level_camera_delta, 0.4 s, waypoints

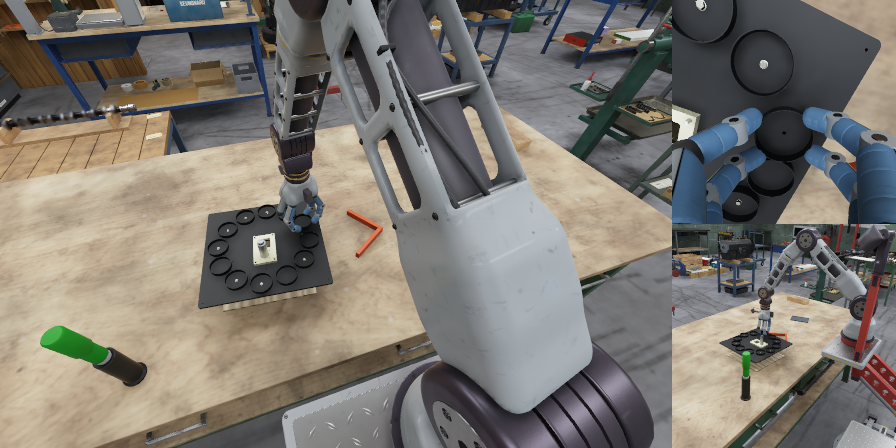R -92 574 534, 0 100 0, 81 0 59, 32, tips 19 -25 146, 18 23 146, -18 26 146, -18 -24 145. Base. Head -18 48. Camera 684, 0 74 67, 100 0 0

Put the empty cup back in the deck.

R500507501500500500485t500509497i501492498m500489497r500509497 B500500500 E501500
